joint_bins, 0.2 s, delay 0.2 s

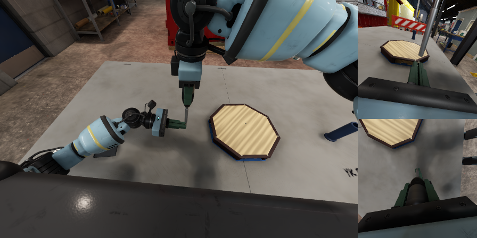R joints 128 12 -83 93 -79 99 -8, 460 2 285, 0 -1 -100, -100 -1 0, 36. L joints 60 36 -52 100 -59 44 -76, 461 11 117, 1 -99 -14, -100 -1 1, 2. Torso joints 403. Base. Head 5 54. Camera 188 6 538, 58 5 -81, 9 -100 0

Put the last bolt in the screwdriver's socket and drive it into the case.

126 129 127 129 126 126 128 0 128 128 128 128 128 128 128 1 128 128 128 128 128 128
